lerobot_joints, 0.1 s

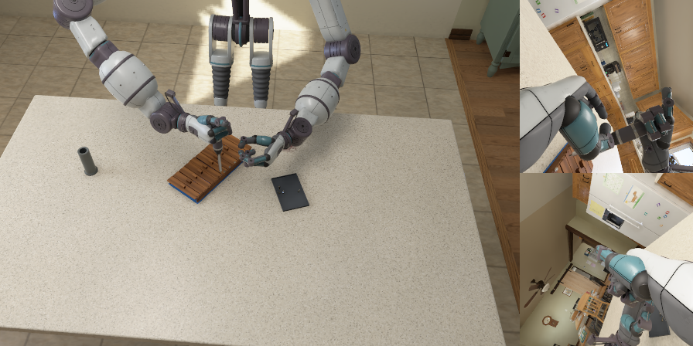R joints 88 37 -123 93 -117 -42 -76, 624 64 283, -34 94 9, 94 34 -1, 0, tips 85 117 98, 32 45 80, 7 43 72. L joints 16 28 -26 92 141 -23 -14, 654 64 181, 14 -98 16, -99 -13 6, 1, tips 24 -43 134, 27 -74 136, 9 -54 93. Torso joints 560. Base. Camera 1721 210 1376, -63 -4 -77, -8 100 1
{"right_j1.pos": 88.4, "right_j2.pos": 36.7, "right_j3.pos": -122.5, "right_j4.pos": 93.2, "right_j5.pos": -117.0, "right_j6.pos": -42.1, "right_j7.pos": -75.7, "right_grip.pos": 0, "right_thumb_x.pos": 85.3, "right_thumb_y.pos": 116.8, "right_thumb_z.pos": 98.4, "right_index_x.pos": 31.8, "right_index_y.pos": 44.5, "right_index_z.pos": 80.1, "right_middle_x.pos": 6.6, "right_middle_y.pos": 42.6, "right_middle_z.pos": 71.7, "left_j1.pos": 16.3, "left_j2.pos": 28.0, "left_j3.pos": -26.2, "left_j4.pos": 91.8, "left_j5.pos": 141.3, "left_j6.pos": -22.6, "left_j7.pos": -14.4, "left_grip.pos": 1, "left_thumb_x.pos": 24.0, "left_thumb_y.pos": -42.7, "left_thumb_z.pos": 133.7, "left_index_x.pos": 26.8, "left_index_y.pos": -74.2, "left_index_z.pos": 135.9, "left_middle_x.pos": 8.5, "left_middle_y.pos": -54.4, "left_middle_z.pos": 92.9, "t1.pos": 559.8, "forward.pos": 0.0, "left.pos": 0.0, "turn_left.pos": 0.0}

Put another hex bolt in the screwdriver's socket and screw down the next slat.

{"right_j1.pos": 87.4, "right_j2.pos": 36.3, "right_j3.pos": -122.8, "right_j4.pos": 92.0, "right_j5.pos": -117.6, "right_j6.pos": -42.5, "right_j7.pos": -75.8, "right_grip.pos": 0, "right_thumb_x.pos": 83.4, "right_thumb_y.pos": 118.2, "right_thumb_z.pos": 98.3, "right_index_x.pos": 32.0, "right_index_y.pos": 46.4, "right_index_z.pos": 76.7, "right_middle_x.pos": 6.9, "right_middle_y.pos": 46.5, "right_middle_z.pos": 68.9, "left_j1.pos": 16.2, "left_j2.pos": 28.0, "left_j3.pos": -26.2, "left_j4.pos": 91.8, "left_j5.pos": 141.3, "left_j6.pos": -22.6, "left_j7.pos": -14.4, "left_grip.pos": 1, "left_thumb_x.pos": 24.1, "left_thumb_y.pos": -42.8, "left_thumb_z.pos": 133.7, "left_index_x.pos": 26.8, "left_index_y.pos": -74.2, "left_index_z.pos": 135.9, "left_middle_x.pos": 8.5, "left_middle_y.pos": -54.5, "left_middle_z.pos": 92.6, "t1.pos": 560.0, "forward.pos": 0.1, "left.pos": 0.0, "turn_left.pos": 0.0}
